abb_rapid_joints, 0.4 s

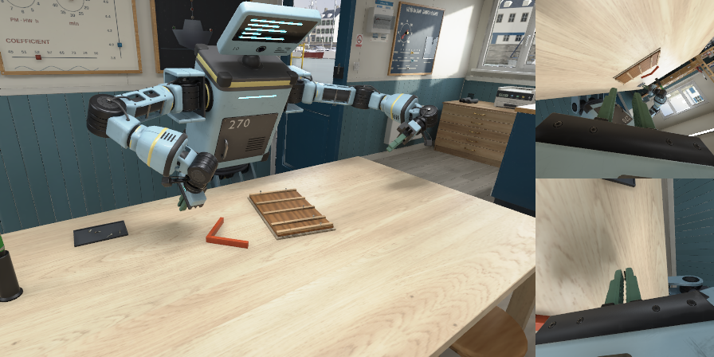R joints 112 67 -114 115 -80 96 134, 290 -372 831, -59 -12 -80, -80 -2 60, 6. L joints 104 69 -86 61 -38 102 25, 466 456 960, -17 -81 -56, 58 -54 60, 28. Torso joints 415. Base. Camera 1239 -709 1321, -76 54 -37, 57 82 3
T_ROB_R: MoveAbsJ [112.4,66.6,-113.9,114.8,-80.1,95.8,134.4], vmax, fine, tool0;
T_ROB_R: g_MoveTo 6.2;
T_ROB_L: MoveAbsJ [104.0,69.3,-85.6,61.5,-38.0,101.7,24.9], vmax, fine, tool0;
T_ROB_L: g_MoveTo 28.0;
Set_torso [415.0];
Set_base [0.0,0.0,0.0];

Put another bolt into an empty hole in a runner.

T_ROB_R: MoveAbsJ [109.5,57.5,-109.2,110.6,-74.2,93.2,122.4], vmax, fine, tool0;
T_ROB_R: g_MoveTo 0.2;
T_ROB_L: MoveAbsJ [103.9,69.3,-85.7,61.4,-38.0,101.7,24.8], vmax, fine, tool0;
